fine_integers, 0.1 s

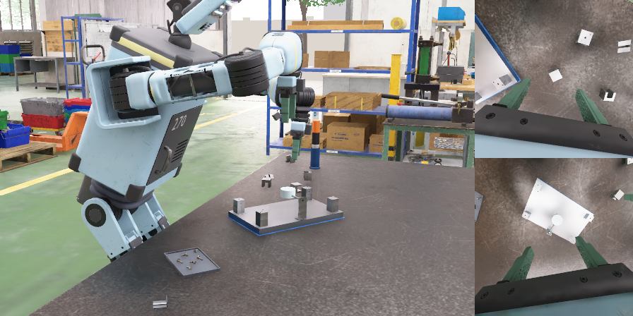R 430 18 324, 0 0 -100, 3 100 0, 79. L 404 323 142, -7 -6 -100, -7 100 -5, 84. Base. Camera 713 -1531 558, -27 94 -22, 96 27 0
43016,1782,32371,545,31372,-37,7860,40435,32262,14193,978,-30674,822,8436,0,0,0

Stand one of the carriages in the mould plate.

42749,-2241,30794,1640,31335,-40,4580,41426,33132,12286,3272,-28755,2405,5156,-5,-4,0
